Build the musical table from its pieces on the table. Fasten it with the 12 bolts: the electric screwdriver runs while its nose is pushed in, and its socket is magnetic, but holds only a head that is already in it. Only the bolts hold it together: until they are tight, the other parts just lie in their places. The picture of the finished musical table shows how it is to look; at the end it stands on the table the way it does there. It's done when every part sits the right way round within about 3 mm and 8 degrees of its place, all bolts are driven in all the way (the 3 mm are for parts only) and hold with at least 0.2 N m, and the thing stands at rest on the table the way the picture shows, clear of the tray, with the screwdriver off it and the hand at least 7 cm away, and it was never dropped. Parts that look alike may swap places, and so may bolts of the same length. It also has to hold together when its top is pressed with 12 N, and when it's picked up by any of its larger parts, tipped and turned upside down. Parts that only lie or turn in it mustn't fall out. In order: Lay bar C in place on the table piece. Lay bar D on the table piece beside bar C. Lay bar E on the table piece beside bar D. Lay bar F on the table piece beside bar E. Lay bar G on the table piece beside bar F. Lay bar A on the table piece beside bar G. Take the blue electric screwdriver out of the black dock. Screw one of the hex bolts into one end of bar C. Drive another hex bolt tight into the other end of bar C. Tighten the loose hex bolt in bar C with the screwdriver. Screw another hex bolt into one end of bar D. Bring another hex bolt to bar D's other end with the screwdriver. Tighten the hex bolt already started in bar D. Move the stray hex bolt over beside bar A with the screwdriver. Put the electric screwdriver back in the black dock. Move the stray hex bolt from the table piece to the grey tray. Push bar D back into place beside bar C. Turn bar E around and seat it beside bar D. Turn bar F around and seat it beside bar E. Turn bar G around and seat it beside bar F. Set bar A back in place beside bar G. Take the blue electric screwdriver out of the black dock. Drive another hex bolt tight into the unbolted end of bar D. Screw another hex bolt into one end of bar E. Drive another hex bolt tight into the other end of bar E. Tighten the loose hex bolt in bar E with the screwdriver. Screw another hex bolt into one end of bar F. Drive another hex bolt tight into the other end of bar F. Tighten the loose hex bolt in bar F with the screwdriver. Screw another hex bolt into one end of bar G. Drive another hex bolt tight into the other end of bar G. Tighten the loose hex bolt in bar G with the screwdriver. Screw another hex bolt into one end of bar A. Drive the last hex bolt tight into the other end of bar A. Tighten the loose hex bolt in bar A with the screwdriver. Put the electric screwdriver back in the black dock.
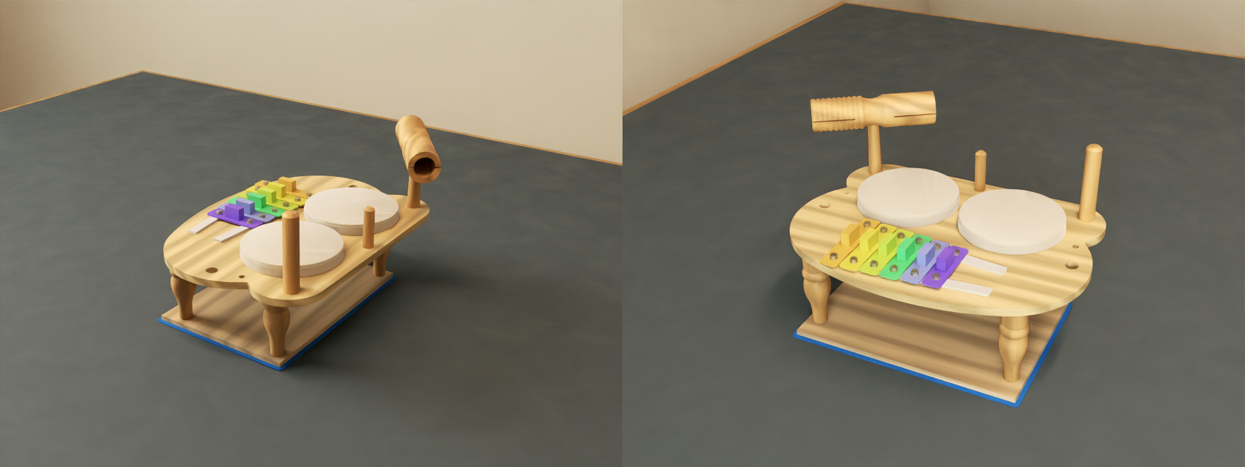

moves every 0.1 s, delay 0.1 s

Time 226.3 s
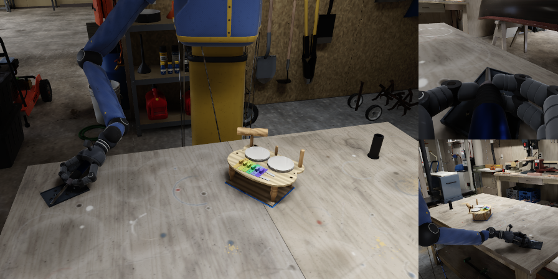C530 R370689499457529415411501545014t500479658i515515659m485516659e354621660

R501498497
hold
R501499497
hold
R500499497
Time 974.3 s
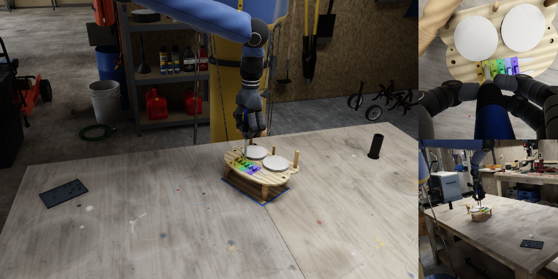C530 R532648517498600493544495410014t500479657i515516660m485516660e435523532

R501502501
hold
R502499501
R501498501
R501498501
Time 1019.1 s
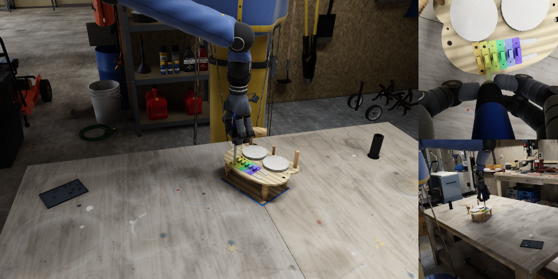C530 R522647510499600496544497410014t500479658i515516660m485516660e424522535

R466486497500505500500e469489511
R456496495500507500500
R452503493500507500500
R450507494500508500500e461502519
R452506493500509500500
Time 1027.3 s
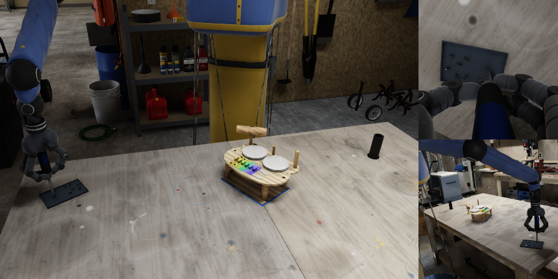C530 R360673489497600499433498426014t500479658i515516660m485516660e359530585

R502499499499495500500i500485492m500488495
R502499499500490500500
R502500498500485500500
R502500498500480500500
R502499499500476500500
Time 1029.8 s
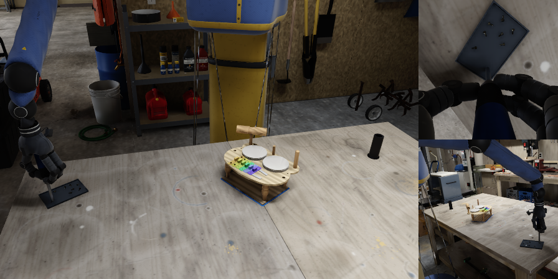C530 R360673484503600499597496475014t500479658i515516660m485516660e365522575

R501499497500476500500e508507492
R502499496500477500500
R502498495500485500500
R502496492
R501498494
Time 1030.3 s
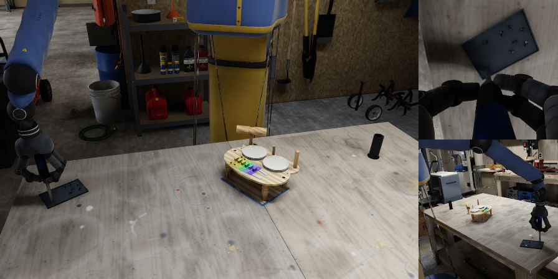C530 R360673482503600500599497516014t500479658i515516660m485516660e367522572

R499497495
R498498497
R498498498
R499498499m500487494
hold
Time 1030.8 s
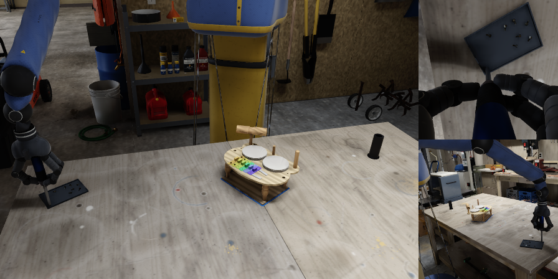C530 R359673479503600500599497516014t500479658i515516660m485516660e369523570

hold
hold
hold
hold
R502497501
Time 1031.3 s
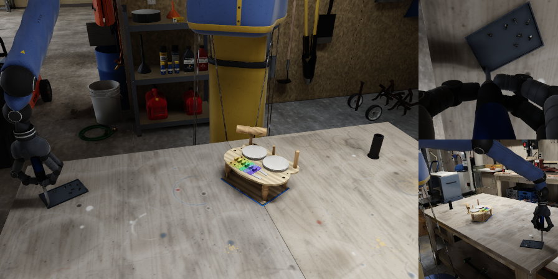C530 R359673478503600500599497516014t500479658i515516660m485516660e370523570

R502493502499504500500
R501489502499509500500
R500490503500515500500
R501493504500520500500
R502496504500524500500
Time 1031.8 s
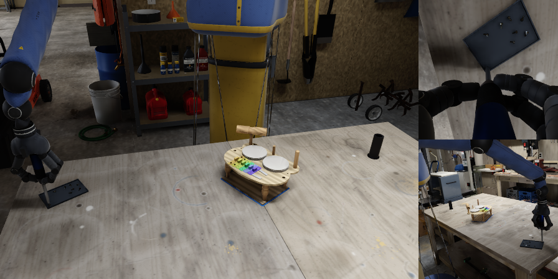C530 R359670479503600499600497503014t500479658i515516660m485516660e367522572

R502496503500526500500
R502497504500526500500
R502497503500526500500
R502497504500526500500e501510501
R502497504500526500500
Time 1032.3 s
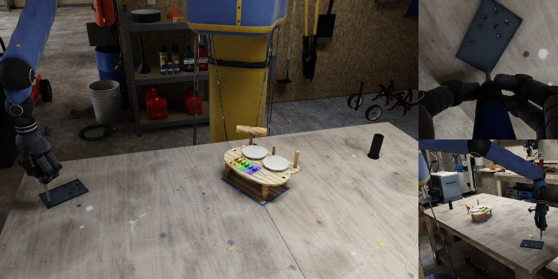C530 R360670480502600498590497456014t500479658i515516660m485516660e364527577

R502497503500526500500
R503498504500526500500
R502497503500526500500
R502497503500526500500e501509500
R503498503500526500500
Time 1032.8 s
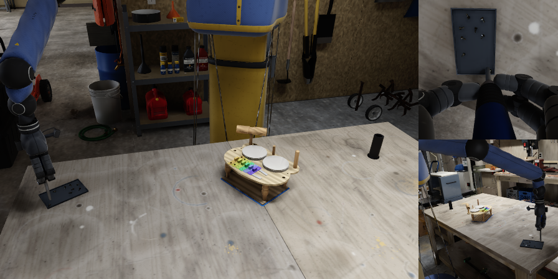C530 R360669482501600497557497418014t500479658i515516660m485516660e362531581

R503497503500526500500
R501497503500526500500
R502497502500526500500
R502498503500526500500
R502498503500526500500e503509499
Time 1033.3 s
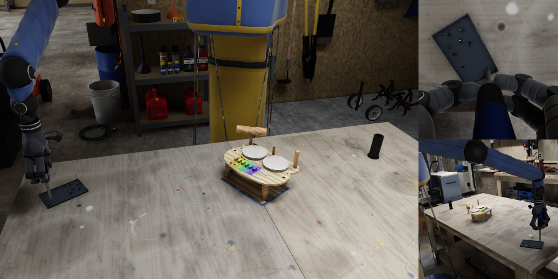C530 R361669483500600497505497400014t500479658i515516660m485516660e360536584

R502497503500527500500
R504497503500527500500
R503498503500526500500
R502498502500526500500
R501498502500526500500e505507497
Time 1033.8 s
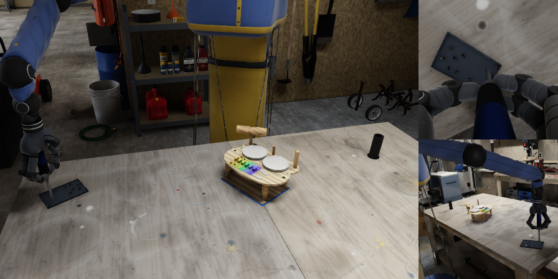C530 R361669484499600498455497410014t500479658i515516660m485516660e360540586

R502498503500526500500
R502497503499526500500
R501498506497525498500
R498499512491522494500
R495499517486519491500
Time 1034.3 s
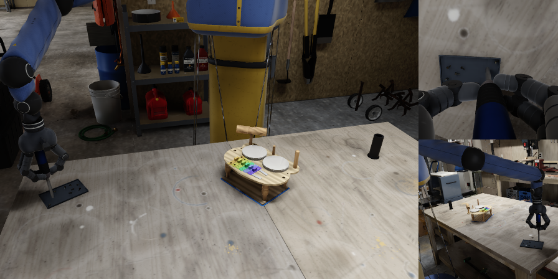C530 R361670485499600497421497439014t500479658i515516660m485516660e359543589

R494500520483517490500
R496502519481517491500e472511568
R500504519480518492500
R505504519479517493500
R507505519479517495500
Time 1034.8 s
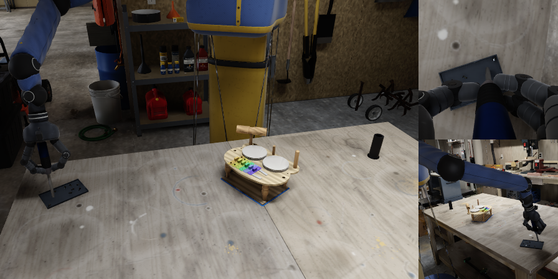C530 R359671493508594466404497471014t500480658i515516660m485516660e343548623

R508506518479517497500
R509508517479518498500
R511509516478518499500e502518538
R513511514478517501500
R515512513479517503500
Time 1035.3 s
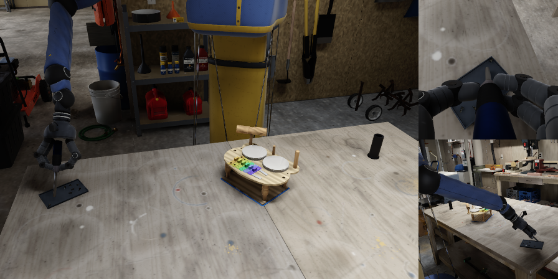C530 R363676501495575434400498505014t500480658i515516660m485516660e340556651

R516513511480517504500
R516513508481517505500
R516514506483516506500
R514513504485514506500e533551487
R511510503488511506500
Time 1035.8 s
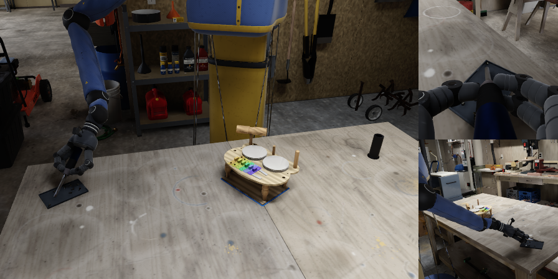C530 R369683505468549419407499536014t500480657i515516660m485516660e350577656

R510508502491509505500
R506503501494506504500
R504500501
hold
R501498501
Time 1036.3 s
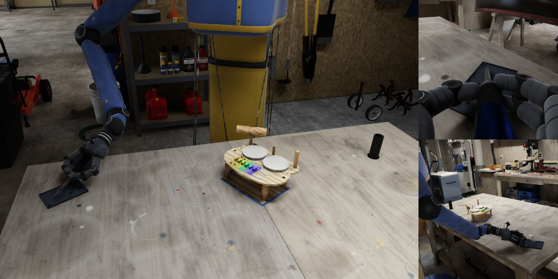C530 R372686505455535418412500548014t500480657i515516660m485516660e361591652

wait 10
Rm500487493
hold
hold
hold
hold
R501498499
R500499497
